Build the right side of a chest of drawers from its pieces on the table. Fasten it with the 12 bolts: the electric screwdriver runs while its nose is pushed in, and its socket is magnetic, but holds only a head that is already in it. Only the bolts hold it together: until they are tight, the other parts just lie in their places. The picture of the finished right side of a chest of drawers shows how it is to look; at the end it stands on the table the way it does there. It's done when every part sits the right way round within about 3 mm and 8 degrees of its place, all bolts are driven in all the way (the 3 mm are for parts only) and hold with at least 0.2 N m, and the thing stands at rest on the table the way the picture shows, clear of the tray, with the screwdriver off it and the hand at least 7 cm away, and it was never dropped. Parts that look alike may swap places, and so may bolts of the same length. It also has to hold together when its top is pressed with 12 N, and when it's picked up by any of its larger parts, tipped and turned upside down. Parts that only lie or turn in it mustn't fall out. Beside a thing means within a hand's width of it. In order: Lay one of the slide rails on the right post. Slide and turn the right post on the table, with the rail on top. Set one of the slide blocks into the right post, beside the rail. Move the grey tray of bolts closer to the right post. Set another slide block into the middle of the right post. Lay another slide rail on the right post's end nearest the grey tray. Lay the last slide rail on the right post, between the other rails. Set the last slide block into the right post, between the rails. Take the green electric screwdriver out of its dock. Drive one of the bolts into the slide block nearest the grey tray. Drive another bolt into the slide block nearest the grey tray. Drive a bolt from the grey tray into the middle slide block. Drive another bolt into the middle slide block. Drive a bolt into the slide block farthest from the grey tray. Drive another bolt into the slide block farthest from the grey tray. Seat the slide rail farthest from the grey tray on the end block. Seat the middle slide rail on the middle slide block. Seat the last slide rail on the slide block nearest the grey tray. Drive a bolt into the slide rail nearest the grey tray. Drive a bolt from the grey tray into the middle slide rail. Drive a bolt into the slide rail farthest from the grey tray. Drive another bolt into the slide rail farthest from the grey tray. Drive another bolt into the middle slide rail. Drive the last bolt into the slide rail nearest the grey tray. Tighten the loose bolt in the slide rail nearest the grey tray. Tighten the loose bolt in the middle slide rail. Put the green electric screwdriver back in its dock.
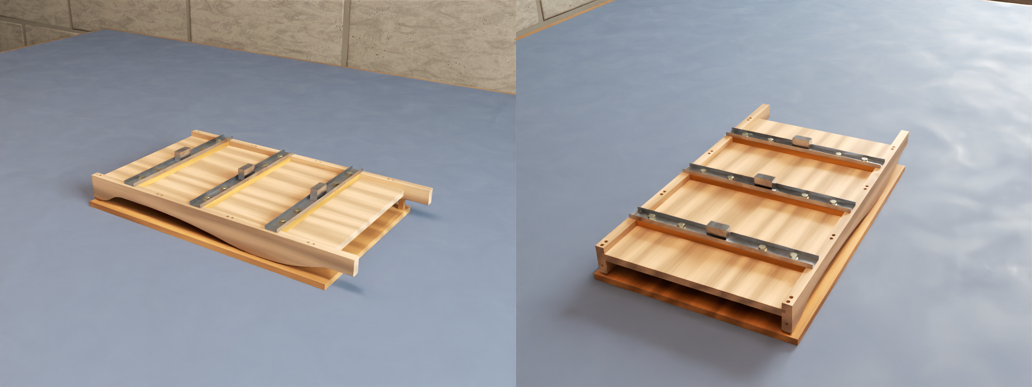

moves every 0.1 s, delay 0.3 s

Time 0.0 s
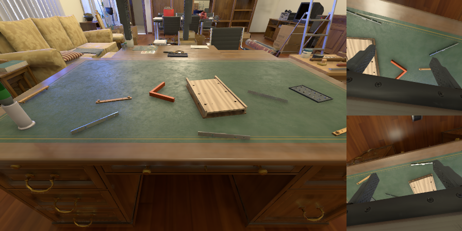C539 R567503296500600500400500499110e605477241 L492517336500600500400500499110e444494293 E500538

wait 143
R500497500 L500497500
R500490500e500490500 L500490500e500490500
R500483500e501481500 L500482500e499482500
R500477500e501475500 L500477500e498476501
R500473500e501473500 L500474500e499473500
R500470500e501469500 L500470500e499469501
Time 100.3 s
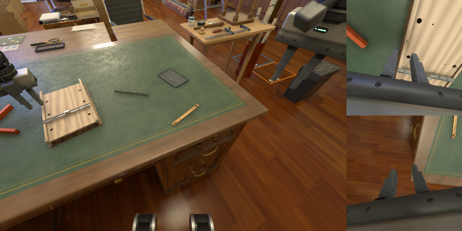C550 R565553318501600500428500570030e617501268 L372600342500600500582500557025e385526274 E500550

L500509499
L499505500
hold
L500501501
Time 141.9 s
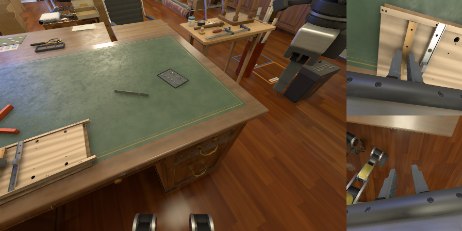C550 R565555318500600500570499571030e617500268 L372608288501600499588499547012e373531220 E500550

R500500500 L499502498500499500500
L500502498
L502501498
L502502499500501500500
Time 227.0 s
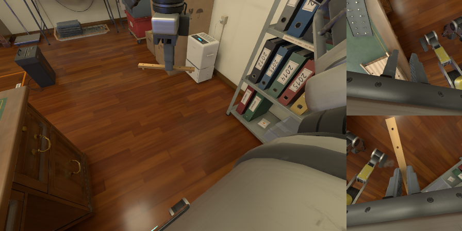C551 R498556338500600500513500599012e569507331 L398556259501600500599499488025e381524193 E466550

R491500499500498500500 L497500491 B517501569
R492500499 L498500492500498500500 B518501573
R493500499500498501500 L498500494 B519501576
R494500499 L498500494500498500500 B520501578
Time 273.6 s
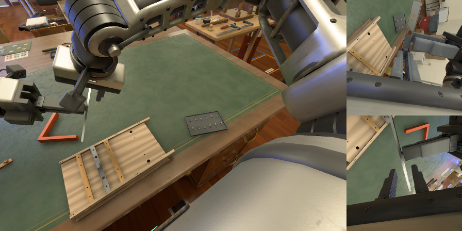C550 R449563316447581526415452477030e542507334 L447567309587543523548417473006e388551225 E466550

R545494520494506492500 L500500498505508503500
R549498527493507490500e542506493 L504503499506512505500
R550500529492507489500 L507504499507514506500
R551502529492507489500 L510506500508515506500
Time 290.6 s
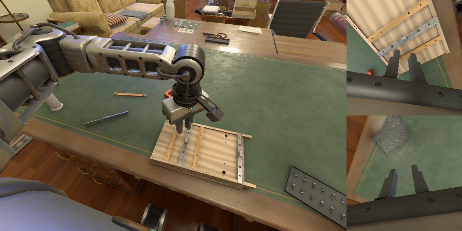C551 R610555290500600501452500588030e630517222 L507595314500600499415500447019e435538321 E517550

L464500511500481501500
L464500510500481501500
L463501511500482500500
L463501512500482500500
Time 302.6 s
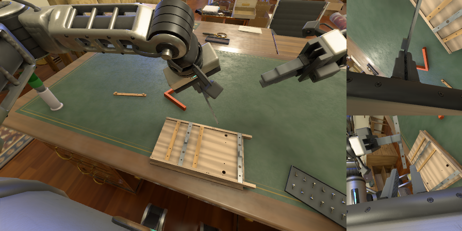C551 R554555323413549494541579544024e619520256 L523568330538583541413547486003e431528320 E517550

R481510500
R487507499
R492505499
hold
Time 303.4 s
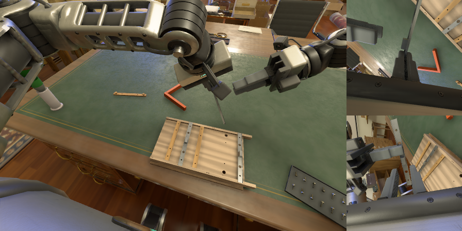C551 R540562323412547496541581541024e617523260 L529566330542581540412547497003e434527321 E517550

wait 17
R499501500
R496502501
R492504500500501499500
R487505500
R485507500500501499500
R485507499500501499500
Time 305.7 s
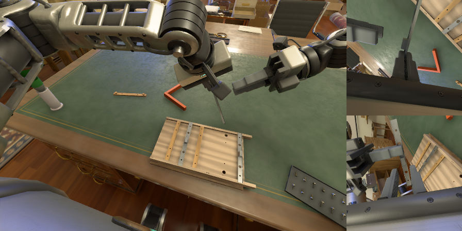C551 R540562323412547496541581541024e617523260 L529566330542581540412547497003e434527321 E517550

R488506499500501499500
R491505499
R493504499
R495503500
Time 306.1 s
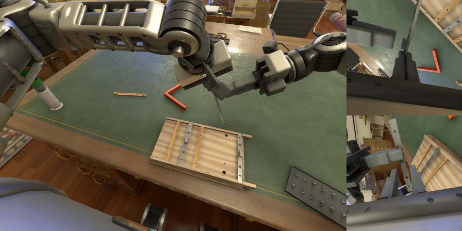C551 R534565323413548497543581540024e615523262 L529566330542581540412547497003e434527321 E517550

R497501500
hold
hold
R500500501500500500476
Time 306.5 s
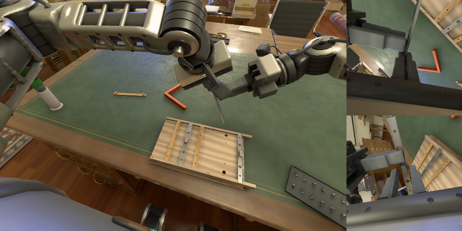C551 R531567322413549497544580540024e615524263 L529566330542581540412547497003e434527321 E517550

hold
R500500500
hold
hold
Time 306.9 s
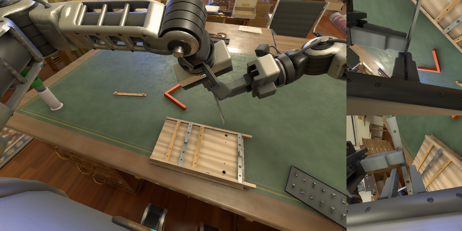C551 R530567323413549498544580540015e614524263 L529566330542581540412547497003e434527321 E517550

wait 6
L500500500
L500500500500500500527
hold
hold
hold
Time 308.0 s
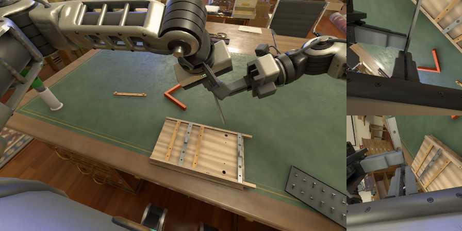C551 R530567323413549498544580540006e614524263 L529566330542581540412547497004e435527321 E517550

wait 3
L498496498
L496491496
L492485494
L487481492499499501500
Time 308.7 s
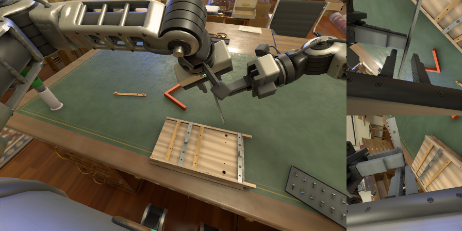C551 R530567323413549497544580540006e614524263 L528566330542581540412547497030e434527321 E517550

R502500499 L480480492498498502500
R505499499502498499500e500496499 L473483493496497503500
R506499498503495499500 L464489496493495505500e475490491
R505499496505492498500 L458494501490494508500
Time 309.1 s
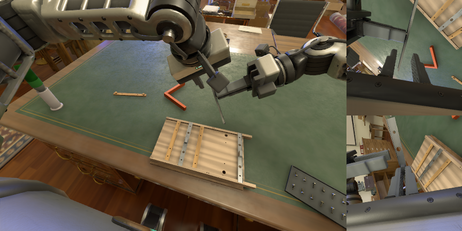C551 R530567323413549497544580540006e614524263 L524559327541582540412546495030e432524320 E517550

R503501495507489498500 L454497505488492509500
R502504494508486497500 L452499506487491509500
R500506494508485497500 L451500506487491510500
R499507494509484497500 L451500506487492510500
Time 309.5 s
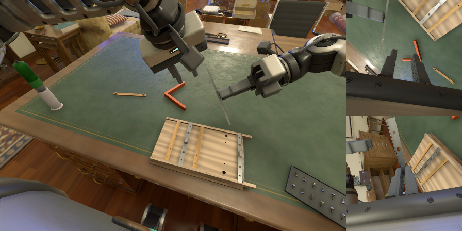C550 R533567321414551493542577549006e614523263 L508555326531589533409537484030e422520317 E517550

R499507494509484497500 L451501507487492510500
R499506494509485497500 L451501508488491510500
R500506494509485497500 L457502508489492509500
R500507495509485497500 L465502506490493507500
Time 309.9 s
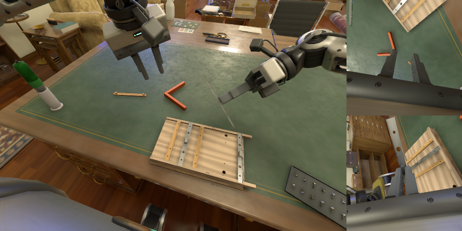C551 R533569319420556480531568567006e611524267 L486554328515597517408520466030e410520311 E517550

R500506496509485497500 L476502504493495505500e493498494
R500505495509484496500 L484502502496497504500
R501505495509484496500
R501506495509485497500 L498500500
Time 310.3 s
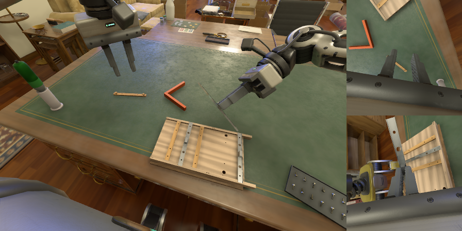C551 R533572316428563471517556581006e608524270 L469555331503600502411503454030e403522306 E517550

R500506495509485497500
R500507495509485497500e493494505 L500500500
R500507495509485497500
R500507495509484497500
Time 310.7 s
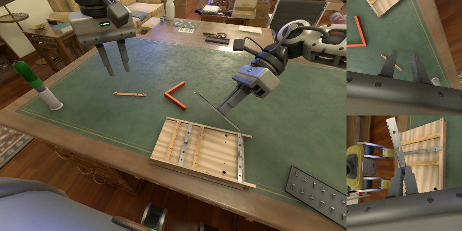C551 R533575314439571465499544590006e605523273 L466555331500600500412500452030e402521305 E517550

R501506495509484497500
R501505495509485497500
R500505495509485497500
R500506495509485496500
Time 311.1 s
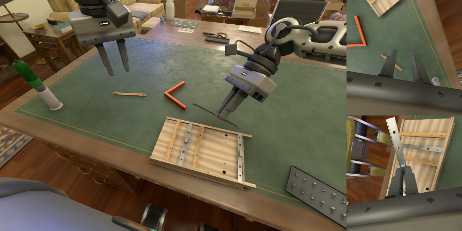C551 R533578312452579462476530592006e602521276 L466555331500600500412500452030e402521305 E517550

R501506496509485496500
R501506497509485497500
R500506497509485497500
R499506497509484497500
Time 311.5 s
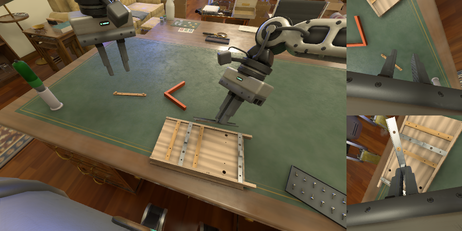C551 R534580310464586464459521589006e600520276 L466555331500600500412500452030e402521305 E517550

R499506497509484497500e495493502
R499507497509485497500
R500507497509485497500
R500506497509485497500
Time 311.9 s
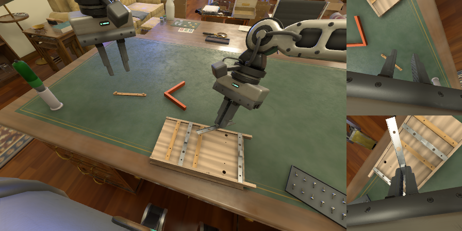C551 R534583309476592469440511579006e599518277 L466555331500600500412500452030e402521305 E517550

R500505498509485497500
R500505498509485497500
R501505498509485497500
R501505498509485497500
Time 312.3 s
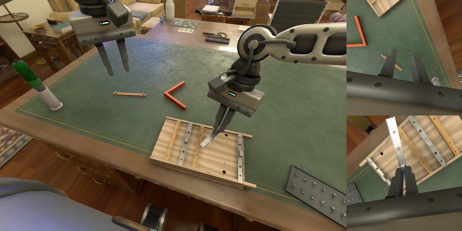C551 R533585307486596477423504564006e597516278 L466555331500600500412500452030e402521305 E517550

R500505498509485497500
R499506498508485497500
R499510498507487497500
R500514498506490498500e497499502
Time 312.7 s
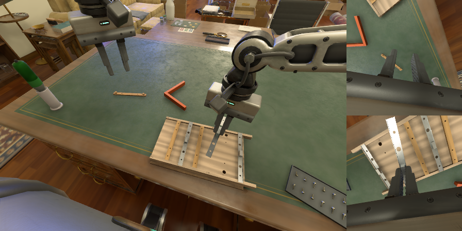C551 R534587307495599489411500545006e597514278 L466555331500600500412500452030e402521305 E517550

R500518499504493499500
R500519500502496499500
R500516500
R501510500501500500500
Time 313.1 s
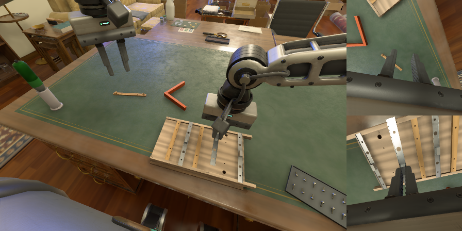C551 R534593306499600499404500528006e596514278 L466555331500600500412500452030e402521305 E517550

R501505500
hold
hold
hold
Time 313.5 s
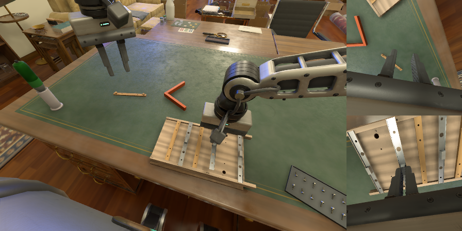C551 R534599306500600500403500526006e595517279 L466555331500600500412500452030e402521305 E517550

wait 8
R500502500
R499506500
R499510500
R499514500
R499514499
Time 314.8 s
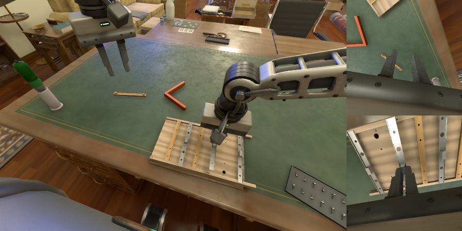C551 R534599306500600500403500526006e595517279 L466555331500600500412500452030e402521305 E517550

R499511499
R499507499
R499505499
R500503500
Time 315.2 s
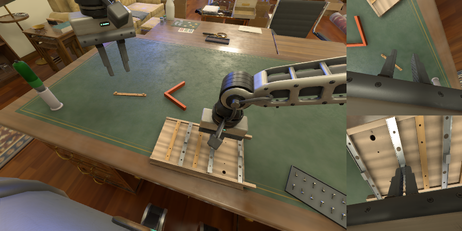C551 R533605306500600500404500526006e594521280 L466555331500600500412500452030e402521305 E517550

hold
hold
hold
hold
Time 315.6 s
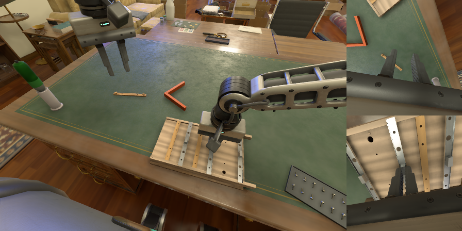C550 R533607306500600500403500526006e594522281 L466555331500600500412500452030e402521305 E517550

hold
R500502500500500500514
R500502500500500500513
hold
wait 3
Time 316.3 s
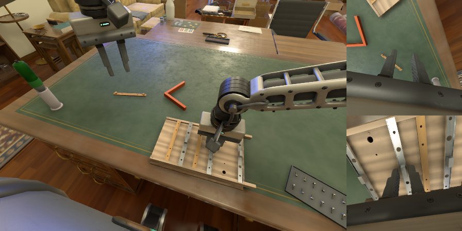C551 R533607305500600500403500526020e594522281 L466555331500600500412500452030e402521305 E517550

R500499500
R500498500
R500495500
R500489500
R501484500
R501480500
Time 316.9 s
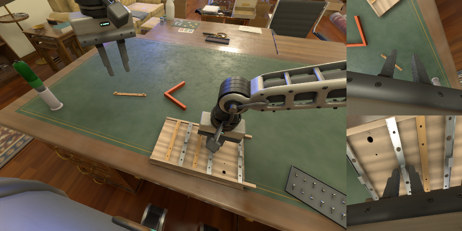C551 R533607305500600500403500526019e594522281 L466555331500600500412500452030e402521305 E517550

R501478501
R500482501
R500487500
hold
